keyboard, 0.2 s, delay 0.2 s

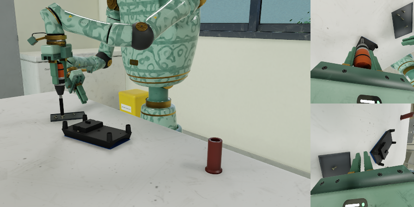R -302 311 1248, 48 72 -51, 42 -69 -58, 11. L -332 186 1035, 1 100 1, 32 -1 95, 36. Base. Camera 395, 0 25 97, 100 0 0

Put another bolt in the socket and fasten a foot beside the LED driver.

R> a11 f3 w6 i1 q16 j12 L> x10
